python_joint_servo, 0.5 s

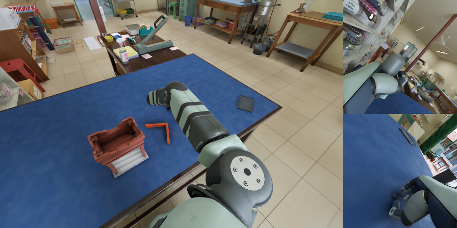R joints 95 25 14 54 67 -33 77, 454 -509 757, 7 -9 -99, -76 -64 0, 5, tips 14 27 90, 15 52 92, 6 37 62, -8 34 55. L joints 146 61 16 83 -36 -28 32, 590 306 1215, 17 -99 3, -99 -17 -1, 0, tips 29 -55 85, 17 -33 56, 4 -32 56, -8 -30 51. Torso joints 684. Base. Head -47 48. Camera 109 -56 1416, 46 -49 -74, -73 -69 0
right.servo_j([1.662, 0.435, 0.238, 0.938, 1.167, -0.569, 1.339])
right.gripper.move(0.005)
right.move_thumb(0.014, 0.027, 0.090)
right.move_index(0.015, 0.052, 0.092)
right.move_middle(0.006, 0.037, 0.062)
right.move_ring(-0.008, 0.034, 0.055)
left.servo_j([2.556, 1.058, 0.280, 1.455, -0.632, -0.489, 0.555])
left.gripper.move(0.000)
left.move_thumb(0.029, -0.055, 0.085)
left.move_index(0.017, -0.033, 0.056)
left.move_middle(0.004, -0.032, 0.056)
left.move_ring(-0.008, -0.030, 0.051)
torso.move(0.684)
base.move(0.000, 0.000, 0.000)
head.move(-0.815, 0.837)

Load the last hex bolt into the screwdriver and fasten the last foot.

right.servo_j([1.664, 0.443, 0.245, 0.946, 1.161, -0.561, 1.343])
right.gripper.move(0.000)
right.move_thumb(0.014, 0.032, 0.090)
right.move_index(0.015, 0.045, 0.092)
right.move_ring(-0.008, 0.033, 0.055)
left.servo_j([2.558, 1.055, 0.278, 1.453, -0.630, -0.490, 0.554])
left.move_thumb(0.029, -0.056, 0.085)
left.move_index(0.018, -0.039, 0.049)
left.move_middle(0.005, -0.039, 0.048)
left.move_ring(-0.009, -0.039, 0.045)
head.move(-0.814, 0.837)
